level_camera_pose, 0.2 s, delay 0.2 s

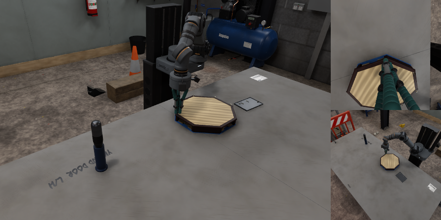R 87 651 1067, 0 100 0, -91 0 42, 6. Base. Camera 715, 2 52 85, 100 -4 0
R522663517500600500409500542006 B500500500

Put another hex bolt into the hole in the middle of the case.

R523661517500600500410500543000
